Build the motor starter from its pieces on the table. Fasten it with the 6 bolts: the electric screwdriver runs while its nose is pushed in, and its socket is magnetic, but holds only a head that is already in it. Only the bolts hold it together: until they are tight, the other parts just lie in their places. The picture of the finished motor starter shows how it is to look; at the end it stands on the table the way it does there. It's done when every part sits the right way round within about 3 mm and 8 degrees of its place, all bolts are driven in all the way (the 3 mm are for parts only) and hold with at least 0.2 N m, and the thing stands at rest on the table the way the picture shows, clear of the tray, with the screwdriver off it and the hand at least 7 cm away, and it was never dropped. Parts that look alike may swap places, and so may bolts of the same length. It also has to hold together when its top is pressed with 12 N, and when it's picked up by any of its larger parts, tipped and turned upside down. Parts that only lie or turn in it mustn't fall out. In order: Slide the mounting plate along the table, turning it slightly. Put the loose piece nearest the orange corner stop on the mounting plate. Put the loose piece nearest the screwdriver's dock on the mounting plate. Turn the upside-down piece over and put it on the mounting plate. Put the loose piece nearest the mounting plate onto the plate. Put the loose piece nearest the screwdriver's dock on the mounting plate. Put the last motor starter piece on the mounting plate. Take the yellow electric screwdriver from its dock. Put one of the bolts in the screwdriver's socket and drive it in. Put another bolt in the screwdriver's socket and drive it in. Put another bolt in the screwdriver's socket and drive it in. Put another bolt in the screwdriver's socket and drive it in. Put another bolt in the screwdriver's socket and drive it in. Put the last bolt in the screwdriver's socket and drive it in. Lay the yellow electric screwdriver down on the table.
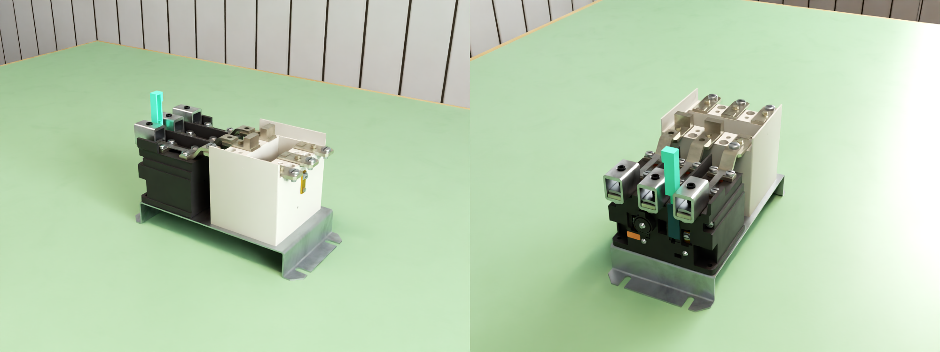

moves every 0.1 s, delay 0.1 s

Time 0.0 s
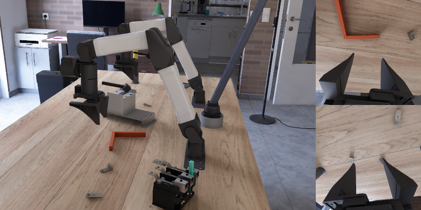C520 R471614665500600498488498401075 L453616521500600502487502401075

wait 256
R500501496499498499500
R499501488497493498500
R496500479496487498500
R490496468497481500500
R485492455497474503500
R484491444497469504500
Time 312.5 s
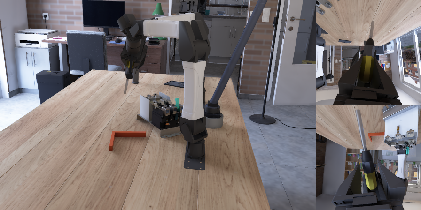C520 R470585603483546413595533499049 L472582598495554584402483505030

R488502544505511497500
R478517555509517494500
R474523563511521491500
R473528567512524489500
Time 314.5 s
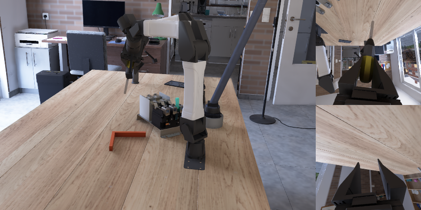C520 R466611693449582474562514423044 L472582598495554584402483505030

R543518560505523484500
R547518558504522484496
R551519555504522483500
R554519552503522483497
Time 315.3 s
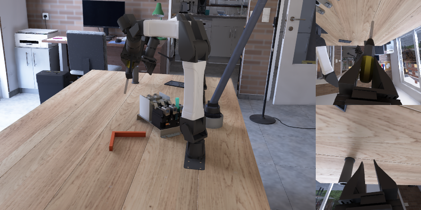C520 R492620724465594499528509405029 L472582598495554584402483505030

R567516536500522482500
R569515534499521482496
R571514530499521483500
R573514526498521483497
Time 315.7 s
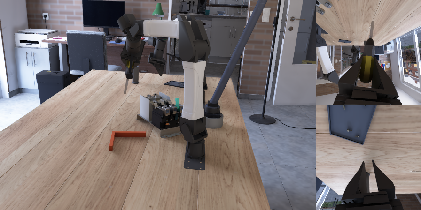C520 R510624735478597505510508401022 L472582598495554584402483505030

R571514523498521484500
R566516520498519485500
R556523514498517487500
R543529508498513490500
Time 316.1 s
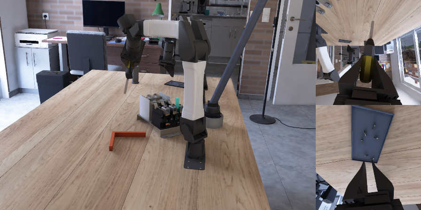C520 R530628744491599508489507401019 L472582598495554584402483505030

R527530501497509493500
R515529497497505495503
R507525499
R503519501499502498494
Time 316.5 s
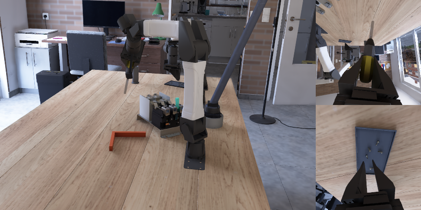C520 R536633743496600505484504401022 L472582598495554584402483505030

R503514502
R502509502
R500500503502500499500
R499494503503499500500
R499493503 L497475508508502507500
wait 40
R501499503502499499503
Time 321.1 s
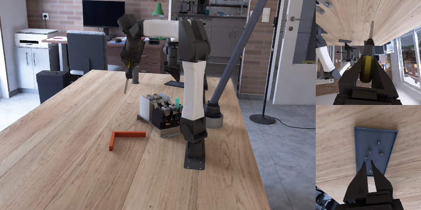C520 R536634743496600505484504401016 L472582598495554584402483505030

R502510504501498497500
R503519504501497496493
R501520504501496496500
R500521503
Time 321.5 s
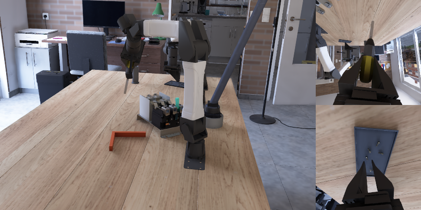C520 R536635743496600505484505401017 L472582598495554584402483505030

R500519502
R500515502
R501513502
hold
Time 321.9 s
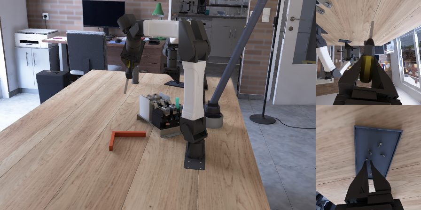C520 R536638743497600505486505401012 L472582598495554584402483505030

hold
R501508501501498498500
R500501503502499500500
R500497503502500501500
R500496503
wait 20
R499497503503500501488
hold
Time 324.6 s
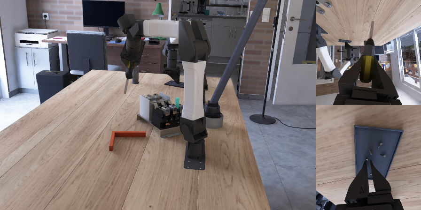C520 R536638744497600506486505401008 L472582598495554584402483505030

hold
hold
hold
hold
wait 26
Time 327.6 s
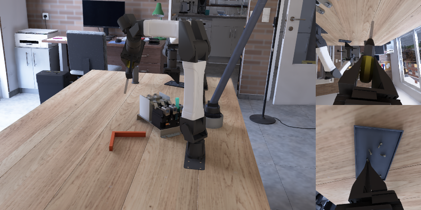C520 R536638744497600506486505401002 L472582598495554584402483505030

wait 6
R499492503 L498473505
R499480503504500501500 L502466500509504507500
R500471503 L505461495
R499469502 L504458492509501506500
R494468502504501503500 L505456488507496504500
R482468501505501508500 L506454486504487500500
R467472498505501513500 L508456491500479495500
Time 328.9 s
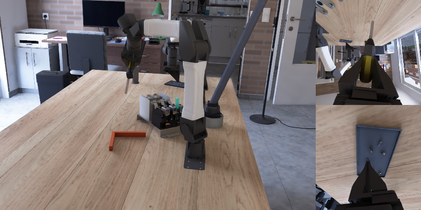C520 R535633744496600508486507401002 L472580596495554584401485504030

R449480494504500518500 L511462503497471489500
R433485490504498522500 L515463516497468486500
R422487487503496525500 L524462526499467485500
R417488485503495527500 L525464529502469485500
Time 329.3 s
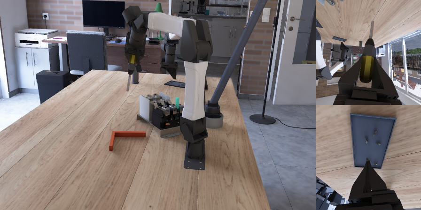C520 R524630741486599509487507401002 L477573596484559579401494485030

R418488480502495527500 L521469525503471487500
R421488474499495526500 L516472518504476490500
R424488468497495525500 L509474512505481494500
R427487464494494525500 L503477509
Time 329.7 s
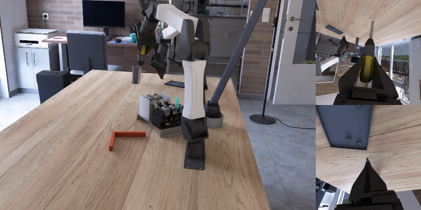C520 R503629736466594507492505400002 L486567604477562575406507465030

R429486461493493524500 L499481506505490500500
R432491456489493522500
R436505450485493518500
R440516444481492515500
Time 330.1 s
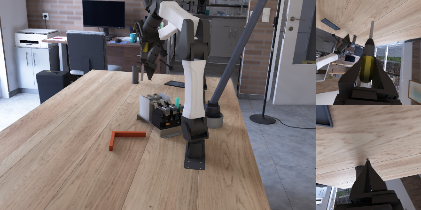C520 R485628725450587497500497400002 L487565604473563573410510458030

R445517439480491514500
R450515436479491512500
R455511433478490512500
R458504432479490511500
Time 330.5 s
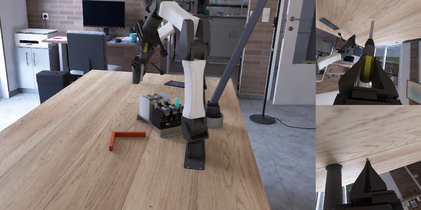C520 R472631711443580482509484402002 L486566604472563572410510457030

R462503430478490511500
R468504427477489509500
R474505424476488507500
R479505422475487505500
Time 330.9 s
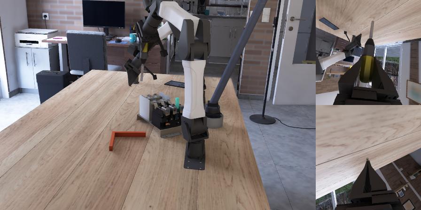C520 R461631693439570463522470407002 L486566604472563572410510457030

R484503422475487504500
R489502422475486502500
R495501421474486501500
R500499422474485500500
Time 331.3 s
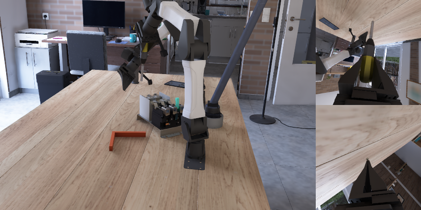C520 R455631669444557440537452420002 L486566604472563572410510457030

R506497423474484499500
R511495424474483497500
R516493425474482496500
R521492426475481495500
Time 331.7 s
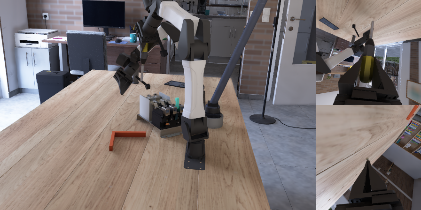C520 R456630647455543422547437438002 L486565604472563572410510457030

R526492428475480494500
R530492431476480492500
R533492436478480491500
R534492444480481491500
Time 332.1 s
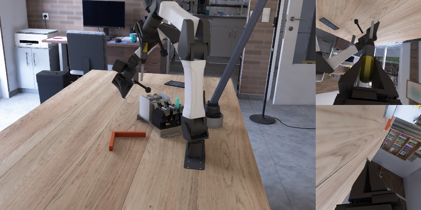C520 R462628627473528408553425461002 L487565604472563572410510457030

R531493455483483492500
R526494467487486493500
R519497479490490494500
R514499488
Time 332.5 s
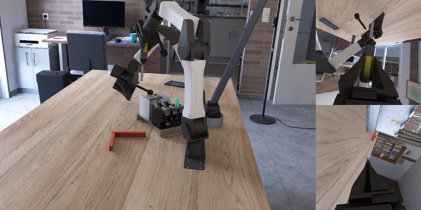C520 R469625614488518402553418478002 L487565604472563572410510457030

hold
R508500497497498496500 L497483507
R504497499498499498500 L497478506507500504500
R501494500499500500500 L498475505508500505500
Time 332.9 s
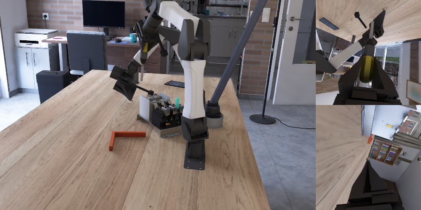C520 R471624612491515401554418483002 L487566604472563572410510457030

L498474506509500505500
R501494500
R501494499
hold
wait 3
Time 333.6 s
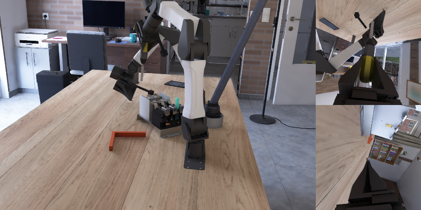C520 R471624612491515401553417483002 L487565604472563572410510457030

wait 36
R503493499501500498500 L499477501508497504500
R508491498503502492500 L503479493506492501500
R511488497504504484500 L504480486506485499500
R513485497505506475500 L503480481506479497500
R514483496505508468500 L502477476508472496500
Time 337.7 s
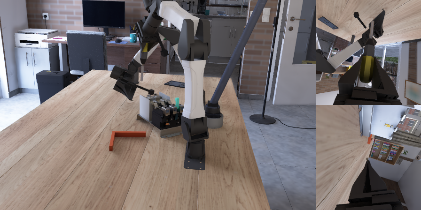C520 R472623612491515402550415482002 L486565603470564571412511454030

R515482495504510460500 L499474471510467495500
R516482494504512455500 L495466470514463496500
R517481493504513451500 L492456471518462498500
R515479492504514450500 L488459478518463499500
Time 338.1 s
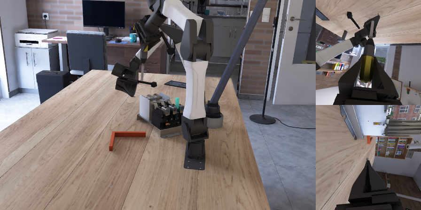C520 R474619611490520403525406478002 L487563597459564564426517435030

R513479491504515449500 L485474490513467499500
R511480491504516449500 L484486499509473498500
R510481492504516449500 L486489502507479499500
R508483492504517448500
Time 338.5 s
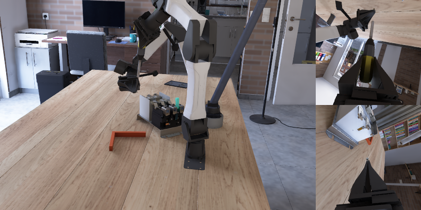C520 R477612609488526404477405477002 L484560592443562554450526417030

R506485493504518449500 L492488505506490502500
R506487493504519449500
R505489494504520449500
R504491495504520450500
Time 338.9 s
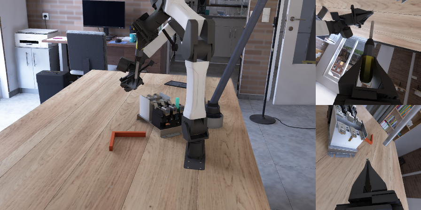C520 R478608608487532406442421481002 L482562593441564549457526414030

R503493496504520451500
R504493496504519455500
R505491495503517460500
R504485494503514470500
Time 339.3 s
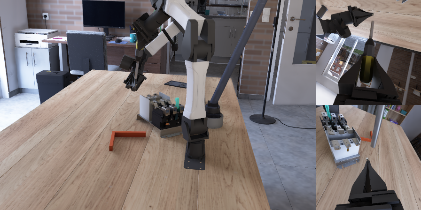C520 R478605606487538408414450492002 L482562593440564549458527413030

R501478493502510482500
R499477494501506491500
R499481495
R498486497
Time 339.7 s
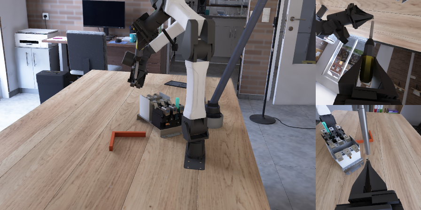C520 R479600605486541410405468500002 L482562593440564549458527413030

R498489497502502499500
R499492498502501500500 L496481504507498504500
R499497499501500500500 L497477504508498505500
R500499500500500500500 L497475503509499505500
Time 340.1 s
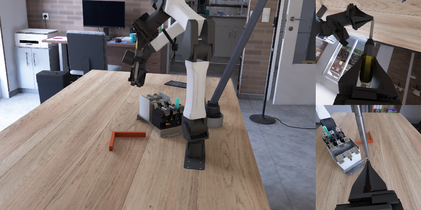C520 R478599604486541410404471501002 L482561592440564549458527413030

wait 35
L497476504
R499497500499501498500 L497476505510499505500
R499496500499502497500 L497476507510498504500
R499495500
L496477507509499505500
L496477506
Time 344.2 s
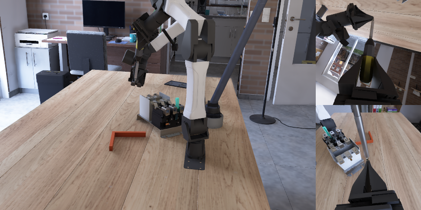C520 R478599604486541410404473502002 L482561593440564549458527413030

hold
R501496500500500501500
R501496499
R501496499500500502500
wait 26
L496477506
hold
hold
hold
R502494499499499502500 L496477506508500505500
R503491499497498501500 L496477506507501506500
hold
R501494500499499501500 L496477506508500505500
R500496500500500501500
L496477506509499505500
R500496500
hold
hold
hold
hold
hold
hold
hold
hold
hold
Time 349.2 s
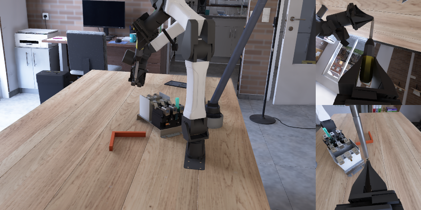C520 R478599604486541410404474503002 L482561593440564549458527413030

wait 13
R500495500500500502500 L496480507508499505500
R501492500499499502500 L494485511507499504500
R501490499498499503500 L493489513506499503500
L492491514505499503500
L492494514504499502500
L494497512503500501500
L496496510503500501500
L496495510
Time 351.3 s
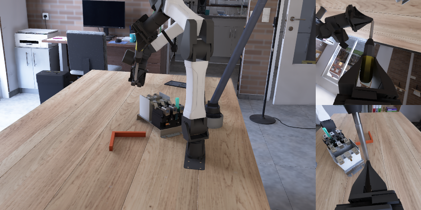C520 R478599604486541410404474503002 L482563594441565547458526413030

R502489499 L496496510
R502488499497498503500 L496497510503500501500
R502487499 L496498510
R502487499496498503500
R502488499497498503500 L496495509
R502490499 L497486507506500503500
R501491499498499502500 L497480506508499504500
L497479505
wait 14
R501492499
hold
hold
hold
hold
R501492499498499502514
R501493500499499502508 L497479506
R500495500500500502507 L497478506508499505500
R500496500
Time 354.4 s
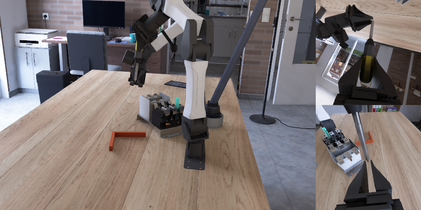C520 R478599604486541410404474503016 L482563594441565547458526413030

hold
hold
hold
hold
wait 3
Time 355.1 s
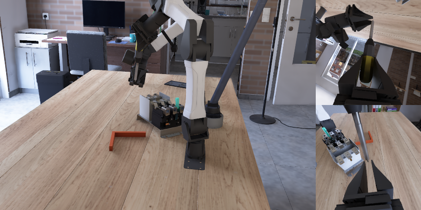C520 R478599604486541410404474503017 L482563594441565548458526413030

hold
hold
hold
hold
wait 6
